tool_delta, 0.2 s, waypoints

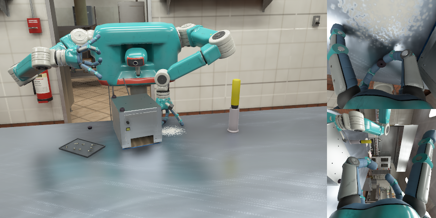R -235 135 994, 99 0 13, 10 -70 -71, 28, tips 0 -21 111, 95 0 110, 0 21 111, -90 0 114. L -9 467 1130, 0 100 0, -39 0 -92, 14, tips 0 14 111, 89 0 114, 0 -14 111, -90 0 114. Base. Camera 1229, -1 33 94, 100 2 0

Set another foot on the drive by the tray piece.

R500500500500500500499t500501500i502500498m500500500r496500497 L500500489500500500486t500497498i494500504m500504497r506500504 B500500500
